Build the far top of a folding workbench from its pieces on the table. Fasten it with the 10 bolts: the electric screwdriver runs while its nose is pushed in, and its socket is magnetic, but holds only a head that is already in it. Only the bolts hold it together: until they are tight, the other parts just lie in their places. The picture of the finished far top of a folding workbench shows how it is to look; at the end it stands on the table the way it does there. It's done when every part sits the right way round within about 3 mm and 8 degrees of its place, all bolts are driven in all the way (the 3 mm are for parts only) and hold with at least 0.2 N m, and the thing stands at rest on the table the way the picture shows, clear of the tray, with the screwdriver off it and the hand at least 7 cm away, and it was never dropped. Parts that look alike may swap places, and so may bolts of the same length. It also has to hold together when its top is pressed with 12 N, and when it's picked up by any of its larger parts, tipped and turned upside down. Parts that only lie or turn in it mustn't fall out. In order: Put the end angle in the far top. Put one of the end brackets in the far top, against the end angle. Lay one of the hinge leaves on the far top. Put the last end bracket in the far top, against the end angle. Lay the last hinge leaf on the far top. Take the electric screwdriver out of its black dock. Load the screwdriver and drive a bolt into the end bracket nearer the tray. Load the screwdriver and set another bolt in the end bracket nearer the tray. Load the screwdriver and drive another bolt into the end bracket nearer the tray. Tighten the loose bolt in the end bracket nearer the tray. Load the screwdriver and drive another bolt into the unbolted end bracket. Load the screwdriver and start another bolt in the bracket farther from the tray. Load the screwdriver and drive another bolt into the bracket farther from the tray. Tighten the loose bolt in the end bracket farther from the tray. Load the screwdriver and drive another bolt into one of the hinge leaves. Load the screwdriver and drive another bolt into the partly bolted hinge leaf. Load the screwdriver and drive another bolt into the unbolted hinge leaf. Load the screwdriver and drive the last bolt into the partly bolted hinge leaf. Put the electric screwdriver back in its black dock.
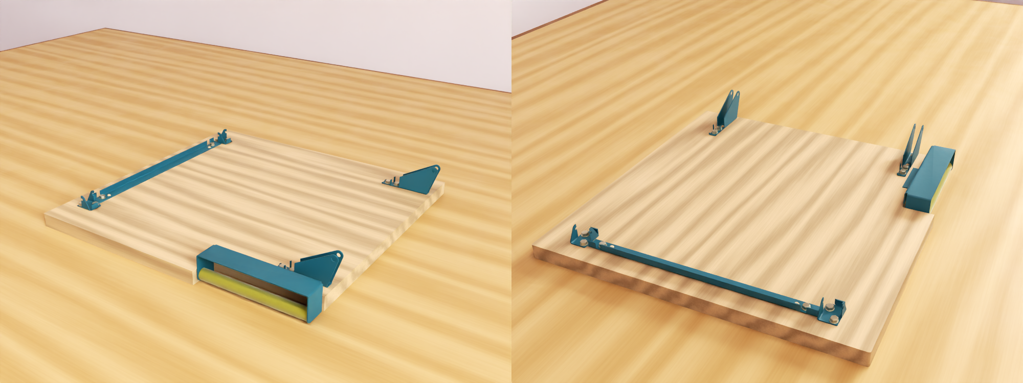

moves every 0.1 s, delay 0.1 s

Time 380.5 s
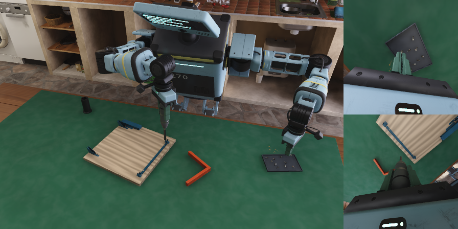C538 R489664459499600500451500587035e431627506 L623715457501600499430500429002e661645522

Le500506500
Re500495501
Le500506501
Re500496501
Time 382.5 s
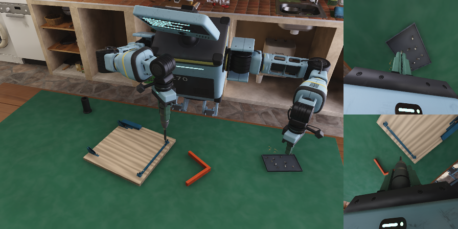C538 R489665459499600500451500587035e431627507 L622714457500600500430500429002e661650523

L477491500501514507500
L466496500502521510500
L456498501501527513500
L450497502499530516500
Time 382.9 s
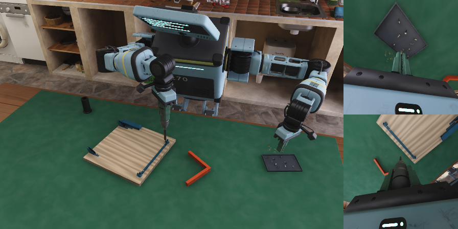C538 R489665459499600500451500587035e431627507 L610710457488599503414491449002e660650520

R500499500 L447497502497531517500
L446498502496530518500
L447497501494529519500e490499480
L449496501492529519500
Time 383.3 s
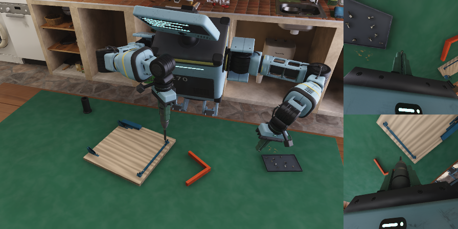C538 R489665459499600500451500587035e431626507 L584709458463592510407463500002e655650509

L451497501490528519500
L451497500489527520500
L451497500487526520500
L450498501486525521500e485506479
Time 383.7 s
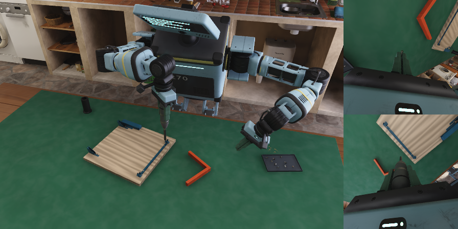C538 R489665459499600500451500587035e431626507 L564708458445582516427444539002e651652502

L449497501484524521500
L449495500482523521500
L449496501481521522500
L448497502481520522500
